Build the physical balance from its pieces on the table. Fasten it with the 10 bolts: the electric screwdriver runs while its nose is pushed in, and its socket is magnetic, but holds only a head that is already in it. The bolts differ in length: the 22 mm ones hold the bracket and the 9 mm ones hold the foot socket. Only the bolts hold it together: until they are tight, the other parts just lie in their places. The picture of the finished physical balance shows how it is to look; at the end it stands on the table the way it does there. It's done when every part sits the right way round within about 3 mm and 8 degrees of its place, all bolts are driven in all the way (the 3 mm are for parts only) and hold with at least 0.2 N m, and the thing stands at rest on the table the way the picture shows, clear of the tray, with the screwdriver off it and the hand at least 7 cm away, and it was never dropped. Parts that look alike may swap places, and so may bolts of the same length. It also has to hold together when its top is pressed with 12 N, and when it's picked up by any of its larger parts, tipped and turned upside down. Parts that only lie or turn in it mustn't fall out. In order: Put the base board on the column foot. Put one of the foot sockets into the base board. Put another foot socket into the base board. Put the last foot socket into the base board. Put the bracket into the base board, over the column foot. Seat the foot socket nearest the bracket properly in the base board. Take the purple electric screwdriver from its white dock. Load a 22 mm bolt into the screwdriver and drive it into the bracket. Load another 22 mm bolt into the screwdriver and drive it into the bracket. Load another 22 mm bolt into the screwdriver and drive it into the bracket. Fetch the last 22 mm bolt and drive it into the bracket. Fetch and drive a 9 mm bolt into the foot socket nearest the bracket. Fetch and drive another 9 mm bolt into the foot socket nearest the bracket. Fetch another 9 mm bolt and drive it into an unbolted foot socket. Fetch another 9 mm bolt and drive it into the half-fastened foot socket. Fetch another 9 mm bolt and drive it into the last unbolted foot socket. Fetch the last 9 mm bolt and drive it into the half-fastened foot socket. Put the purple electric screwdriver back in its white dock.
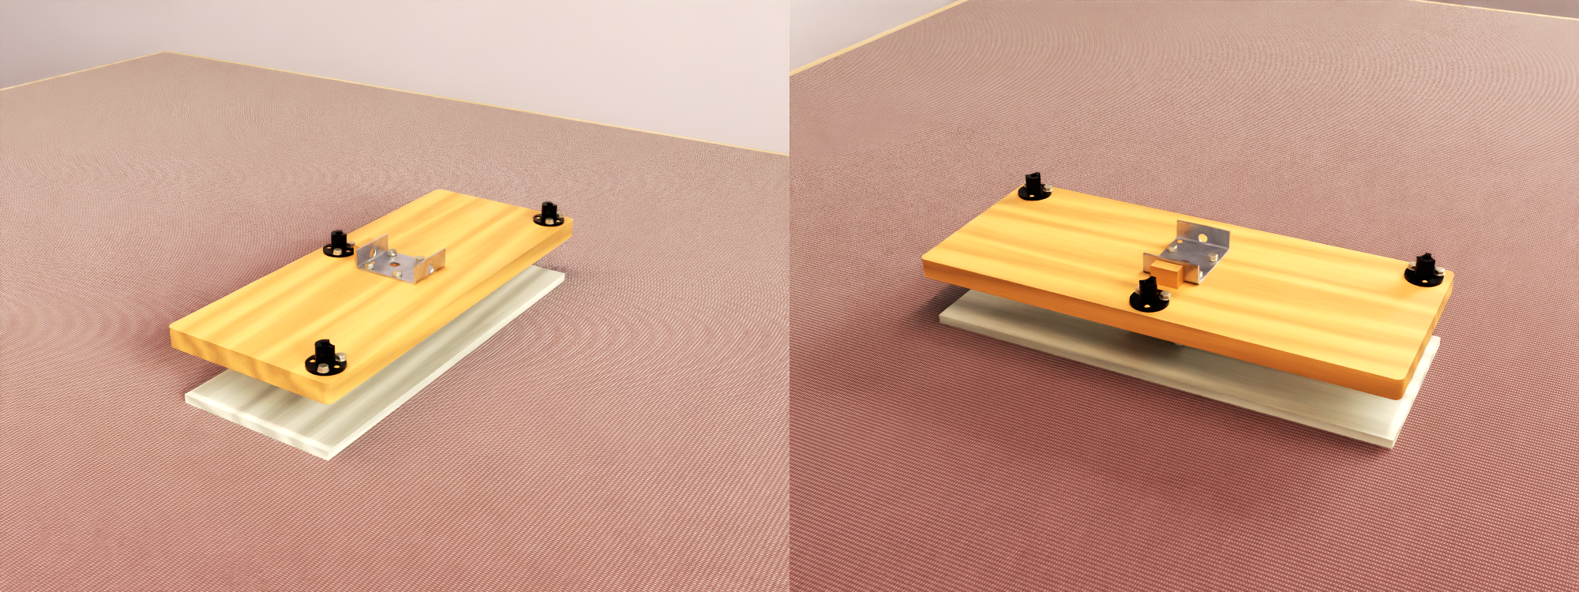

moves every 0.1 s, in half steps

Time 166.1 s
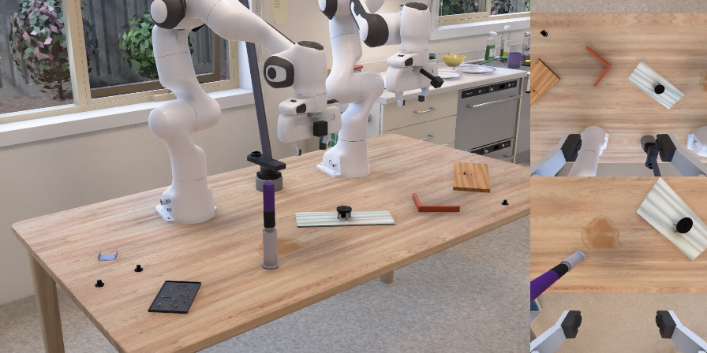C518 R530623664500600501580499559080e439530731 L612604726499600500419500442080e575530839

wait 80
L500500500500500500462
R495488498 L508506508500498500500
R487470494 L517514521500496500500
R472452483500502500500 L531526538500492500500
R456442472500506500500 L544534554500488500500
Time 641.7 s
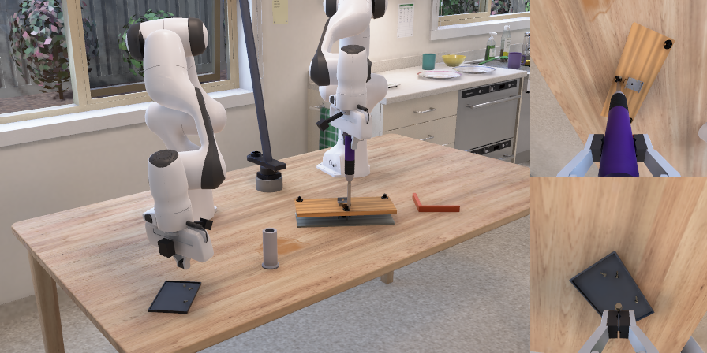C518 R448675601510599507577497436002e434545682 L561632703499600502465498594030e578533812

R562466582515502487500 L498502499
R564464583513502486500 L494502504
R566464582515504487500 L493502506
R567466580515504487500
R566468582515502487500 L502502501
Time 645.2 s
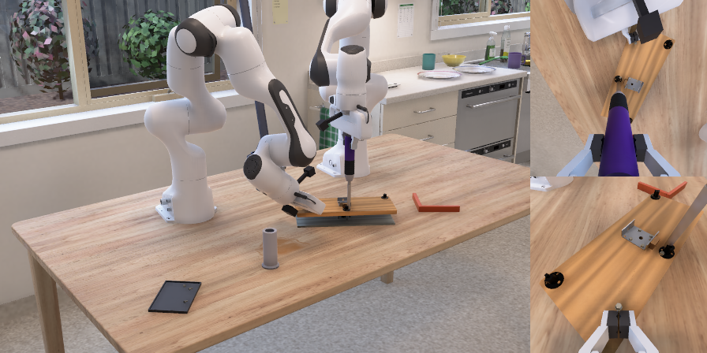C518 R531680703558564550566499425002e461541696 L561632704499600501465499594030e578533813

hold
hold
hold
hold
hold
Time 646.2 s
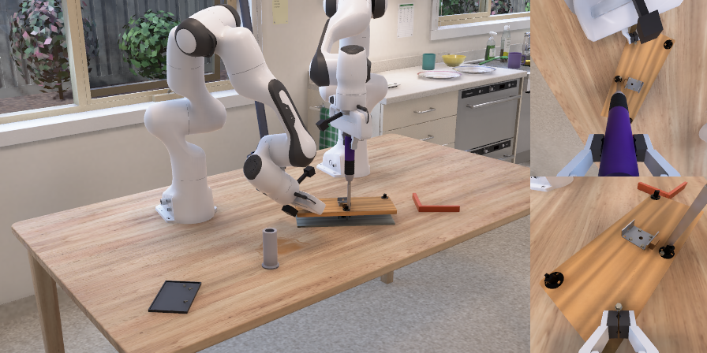C518 R531680703558564550566499425002e461541695 L561632704499600501465499594030e578533813

L502506501
L500508500
L500508500
L499508502
L501510503
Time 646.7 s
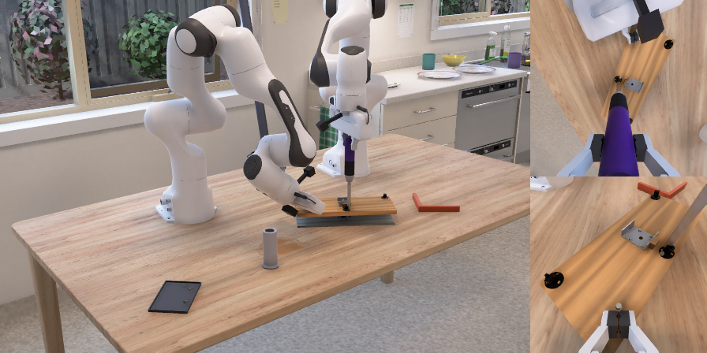C518 R531680703558564550566499425002e461541695 L561633704499600501465499594030e578533813

hold
hold
hold
hold
hold
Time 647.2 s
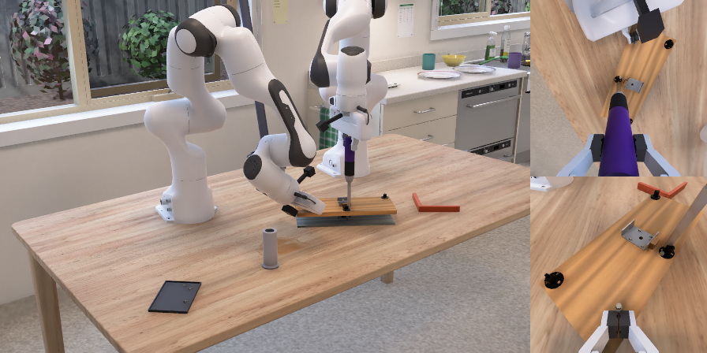C518 R531680703558564550566499425002e461541695 L561633704499600501465499594030e578533813

L500508500
hold
L501510503
hold
hold
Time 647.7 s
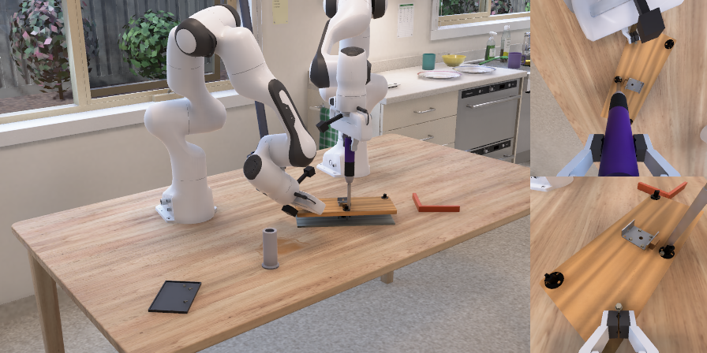C518 R531680703558564550566499425002e461541695 L561633704499600500465499594030e578533813

hold
hold
hold
L500508500
hold
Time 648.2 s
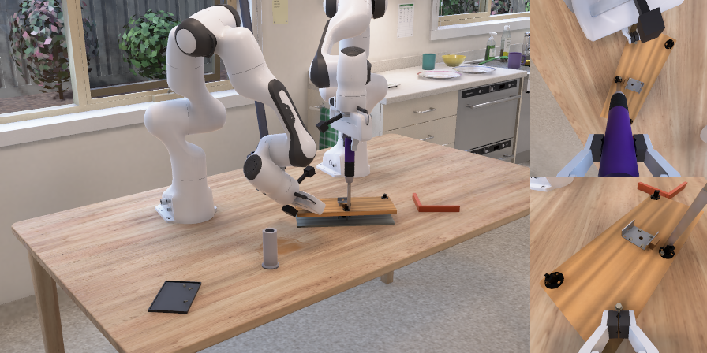C518 R531680703558564550566499425002e461541695 L561633704499600500465499594030e578533812

hold
hold
hold
L502508501
hold
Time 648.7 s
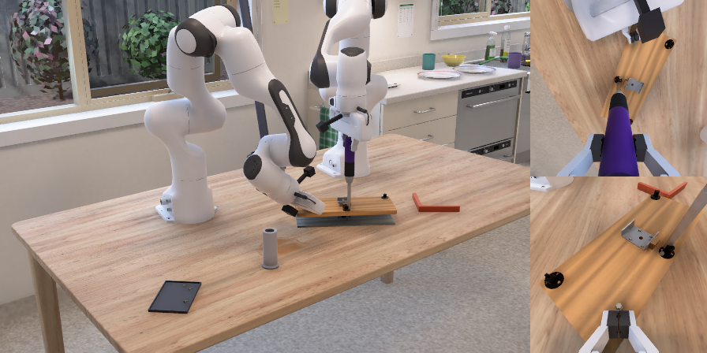C518 R531680703558564550566499425002e461541695 L561633704499600501465499594030e578533812

hold
hold
L499508502
hold
hold
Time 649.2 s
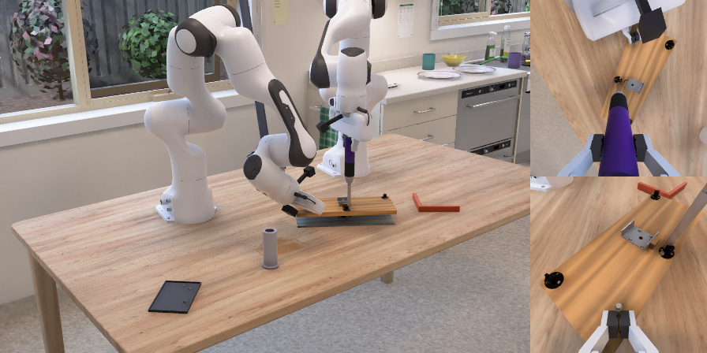C518 R531680703558564550566499425002e461541695 L561634704499600501464499593030e578533812

hold
L500508500
hold
hold
hold
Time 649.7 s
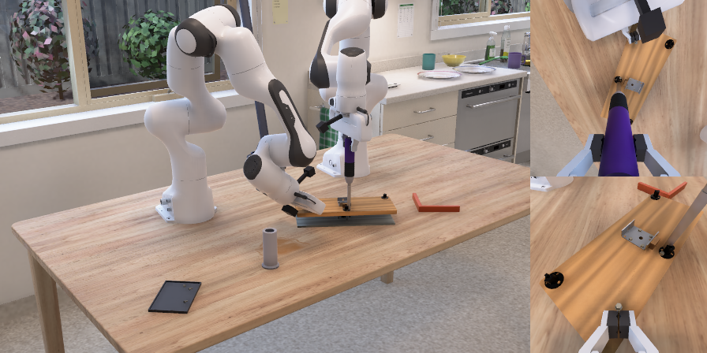C518 R531680703558564550566499425002e461541695 L561634704499600501465499594030e578533812

hold
hold
hold
L501506503500498500500
L501502503500496500500
L501496503500494500500
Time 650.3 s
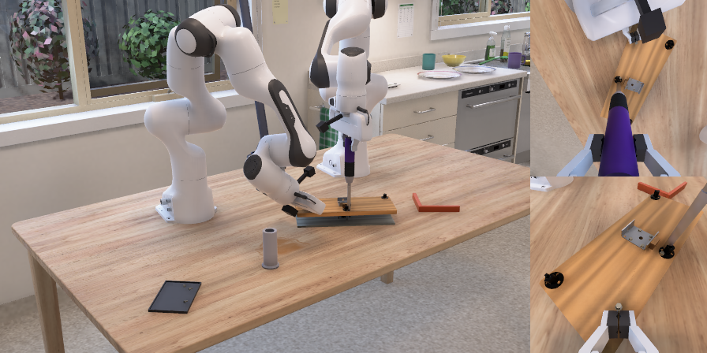C518 R531680703558564550566499425002e461541695 L561633704499600500463499593030e578533813

L500496500
L500496500
L500492500
L500490500
L500488500
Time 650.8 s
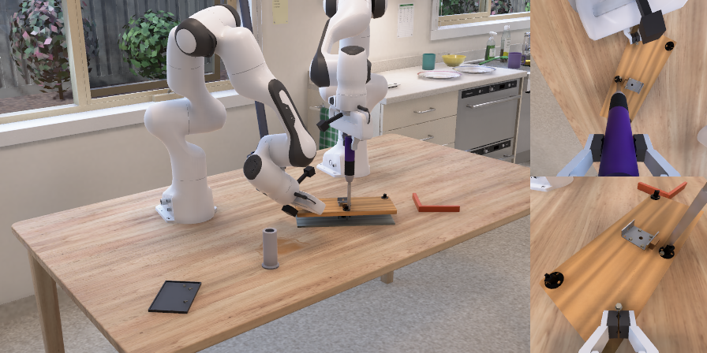C518 R531680703558564550566499425002e461541695 L561632704499600500462499592030e578533813

L500488500
hold
hold
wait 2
R498502499 L500498500
R493488495 L500482500
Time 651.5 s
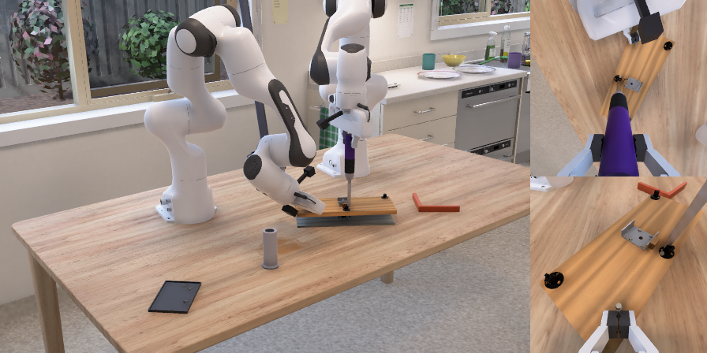C518 R531680703558564550566499425002e461541695 L561631704499600501462499592030e578533814

R486470487 L498462499500502500500
R491444470505500493500 L496438489500518500500
R505428454514500484500 L494426480500536500500
R528428442519500476500 L489424465500550500500
R553434436524500471500 L485430454500558500500
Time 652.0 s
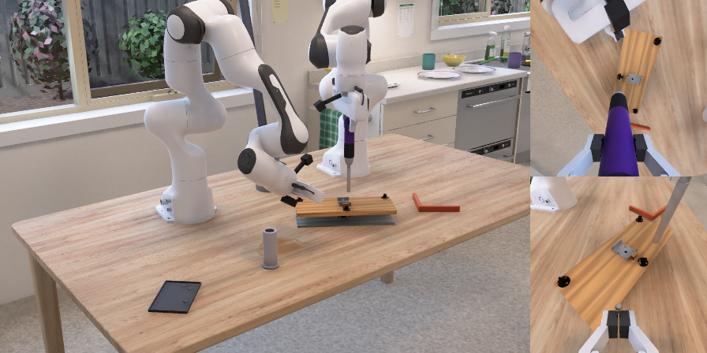C518 R532666694564554554565499424002e454536704 L560616700499600501484499599030e578532815

R569444434526500470500 L482438448500562500500
R573452434526500470500 L478436446498562499500
R566458440523500473500 L476436446498562499500
R555464446519502476500 L477436444500562500500
R539474461514502482500 L480440445500560500500
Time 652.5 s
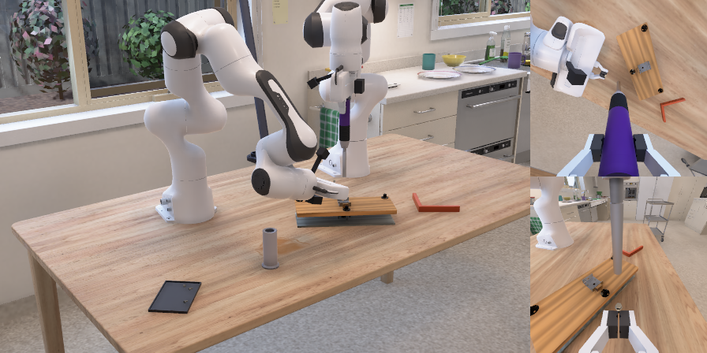C518 R549653678573526563566499425002e454544688 L554599686500600502542498591030e578536803

R525482474512502488500 L484448447499554502500
R513490486 L485464454499542502500
L489484465500526500500
L494504480500512500500
L497514492
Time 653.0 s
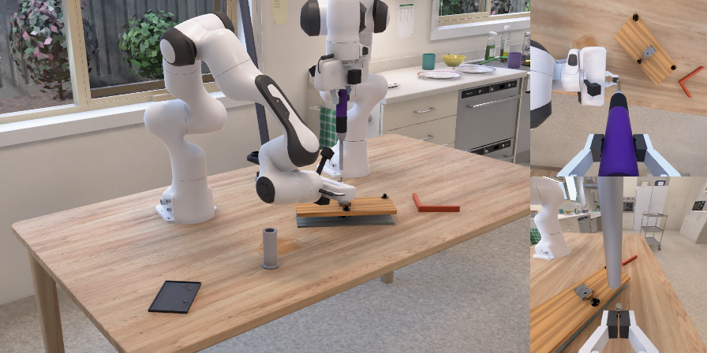C518 R552651675575519564565499424002e454546684 L551592676500600502570498572030e577542792

L499514497e492498503
hold
hold
hold
hold
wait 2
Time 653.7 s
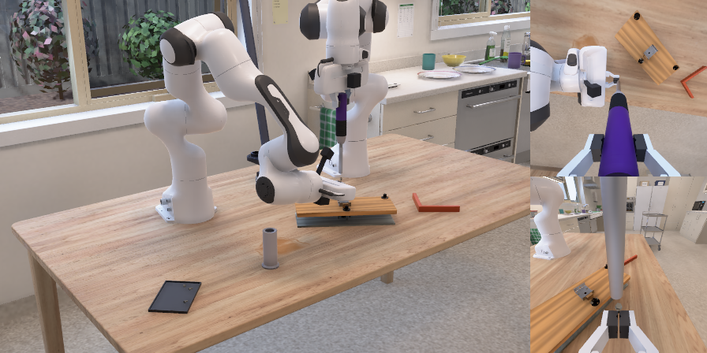C518 R552651675575519564565499424002e454546684 L551594675500600502570499572030e576542792

L500506500
L503514499
L503518499
R500498500 L503514499
L500510500
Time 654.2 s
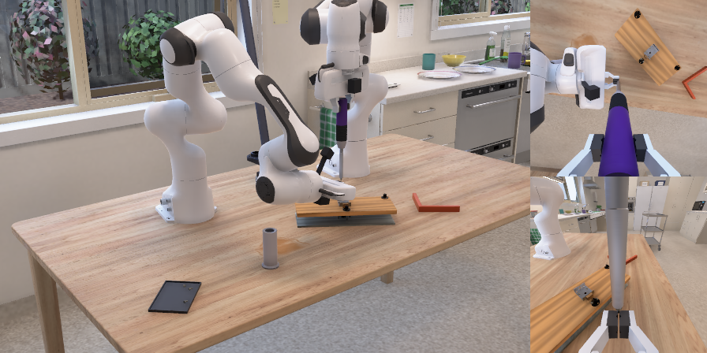C518 R552651675575519564565499424002e454546684 L551598675500600502570499572030e576542792

L501506498
L502504496
L504504495
L503504503
L500504509
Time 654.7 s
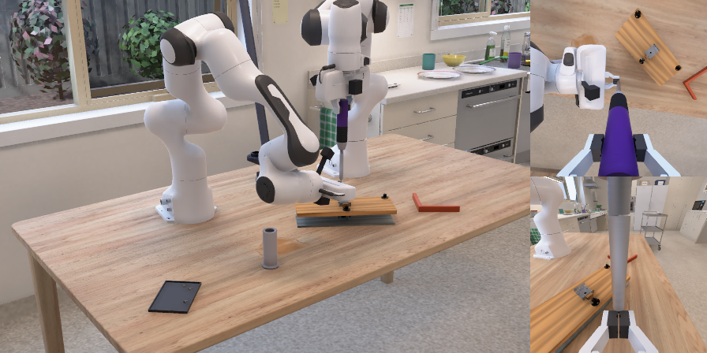C518 R552651675575519564565499424001e454546684 L552598675499600501570500572030e576543792

L494502504
L492504494
L501502494
L509502500
L504502506
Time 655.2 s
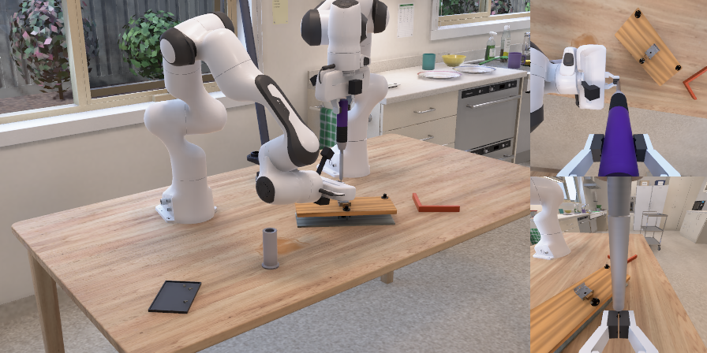C518 R552651675575519564565499424001e454546684 L552598675499600502570500572030e576542792

L495502507
L494502499
L500502491
L502502495
L501502503
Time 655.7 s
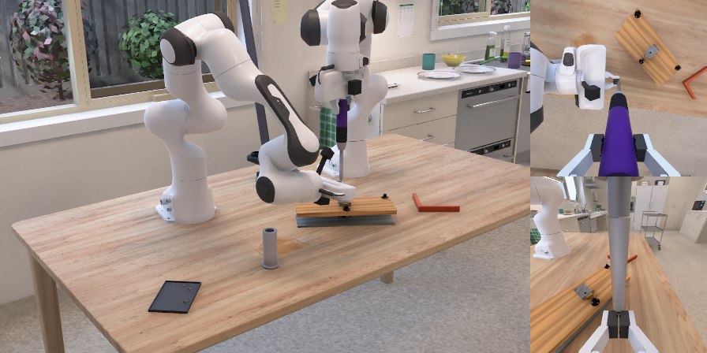C518 R552651675575519564565499424001e454546684 L551598675500600502570498572030e576543791

hold
hold
hold
hold
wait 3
L502500501500490500500
